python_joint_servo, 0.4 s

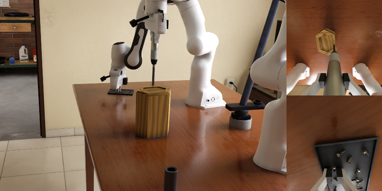R joints -46 28 11 139 -21 15 -170, 463 -610 16, 0 -1 -100, -44 -90 0, 9. L joints -28 -13 71 112 12 73 39, 421 -41 404, 0 0 -100, 0 -100 0, 31. Camera 859 1435 626, -25 -92 -29, -97 25 3
right.servo_j([-0.803, 0.485, 0.189, 2.424, -0.365, 0.255, -2.963])
right.gripper.move(0.009)
left.servo_j([-0.492, -0.227, 1.239, 1.953, 0.216, 1.269, 0.674])
left.gripper.move(0.031)

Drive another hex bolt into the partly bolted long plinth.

right.gripper.move(0.006)
left.servo_j([-0.517, -0.237, 1.263, 1.968, 0.225, 1.253, 0.667])
left.gripper.move(0.022)
